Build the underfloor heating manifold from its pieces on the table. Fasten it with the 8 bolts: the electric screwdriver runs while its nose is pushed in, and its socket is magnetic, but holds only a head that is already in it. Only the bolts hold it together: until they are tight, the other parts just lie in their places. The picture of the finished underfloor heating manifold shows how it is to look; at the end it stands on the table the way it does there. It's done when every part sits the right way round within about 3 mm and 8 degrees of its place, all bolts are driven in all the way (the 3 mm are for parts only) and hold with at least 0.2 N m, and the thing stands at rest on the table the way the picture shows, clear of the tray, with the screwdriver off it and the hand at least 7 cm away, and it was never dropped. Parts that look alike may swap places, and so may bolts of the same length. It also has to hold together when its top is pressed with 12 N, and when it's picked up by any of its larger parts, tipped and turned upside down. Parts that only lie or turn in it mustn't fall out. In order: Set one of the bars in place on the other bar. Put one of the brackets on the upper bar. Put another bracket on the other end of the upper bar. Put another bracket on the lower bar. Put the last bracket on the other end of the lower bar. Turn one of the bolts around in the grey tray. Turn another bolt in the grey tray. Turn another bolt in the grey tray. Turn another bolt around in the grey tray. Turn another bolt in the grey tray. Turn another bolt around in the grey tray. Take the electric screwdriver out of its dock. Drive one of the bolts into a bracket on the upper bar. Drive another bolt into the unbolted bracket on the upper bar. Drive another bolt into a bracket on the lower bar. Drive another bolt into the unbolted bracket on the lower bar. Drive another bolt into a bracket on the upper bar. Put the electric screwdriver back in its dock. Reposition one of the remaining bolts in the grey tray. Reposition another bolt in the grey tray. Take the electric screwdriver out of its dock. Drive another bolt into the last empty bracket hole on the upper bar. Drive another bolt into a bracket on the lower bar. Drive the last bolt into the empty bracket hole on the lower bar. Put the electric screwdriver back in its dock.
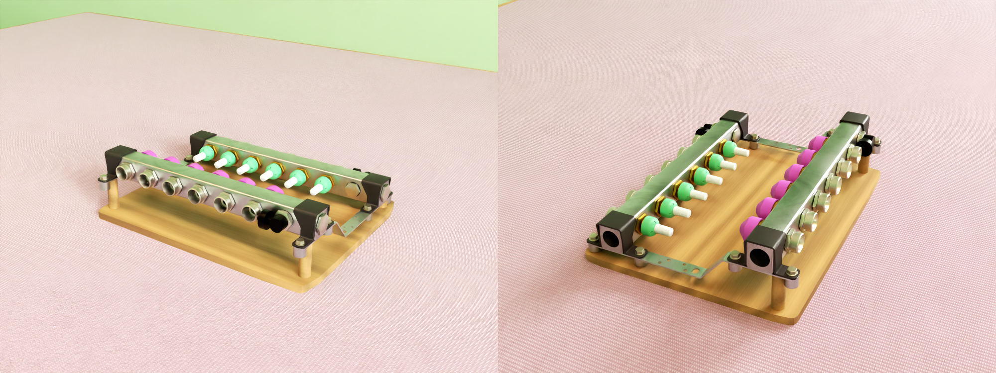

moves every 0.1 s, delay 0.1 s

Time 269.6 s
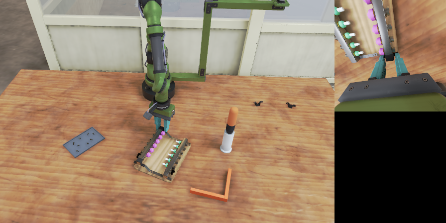C542 R497710454501600500410501543029e487593504

hold
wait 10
R500499500
hold
hold
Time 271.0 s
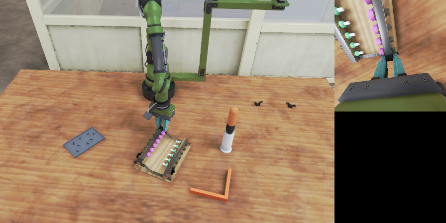C542 R497710454501600500410501543020e487593504

hold
hold
R500500500500500501515
R500500500500500501509
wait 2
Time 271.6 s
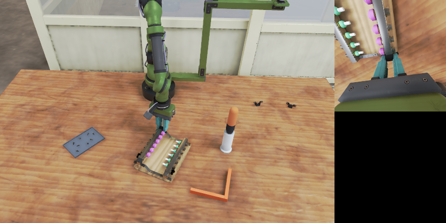C542 R497710454500600500410500543020e488593504

hold
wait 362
R500500500500500500481
hold
hold
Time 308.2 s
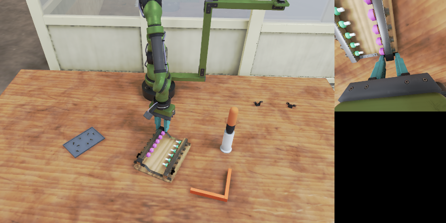C542 R497710454500600500410500543029e488593504

hold
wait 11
R499500501
hold
hold
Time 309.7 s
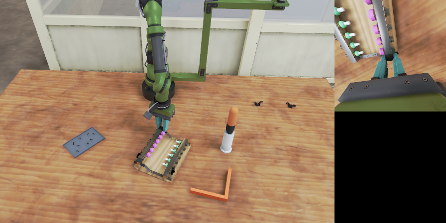C542 R496710455500600500410500543019e488593504

hold
hold
hold
hold
hold
hold
hold
hold
R500500501
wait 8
R500500499
hold
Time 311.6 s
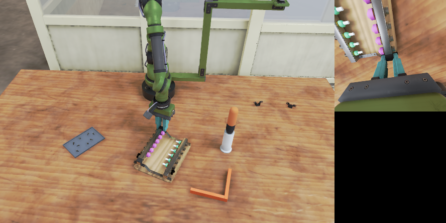C542 R496710455500600500410500543019e488593504

hold
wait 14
R500499500500500500514
R500499500500500500509
hold
